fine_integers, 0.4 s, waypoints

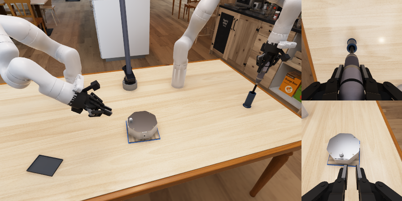R 446 -180 958, 0 76 -65, 100 -2 -2, 15. L 385 653 1011, 0 0 -100, -4 -100 0, 32. Camera 1028 -170 1438, -76 24 -61, 28 96 2
44576,-17964,95753,-17382,-16772,-7717,1500,38473,65296,101149,31393,-586,1,3230

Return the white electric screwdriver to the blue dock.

44579,-17965,95757,-17384,-16789,-7699,1500,38421,65201,96162,31393,-591,23,2244
